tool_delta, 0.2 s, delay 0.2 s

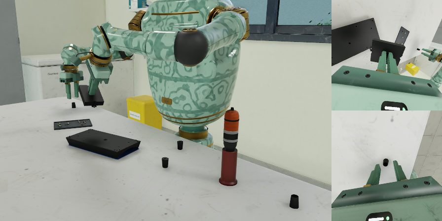R -460 336 1563, -1 100 0, 55 1 83, 36. L -248 210 1069, -33 85 41, -39 -52 76, 5. Base. Camera 395, 0 25 97, 100 0 0

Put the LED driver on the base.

R500500500500500500500 L517476555534480575495 B500500500
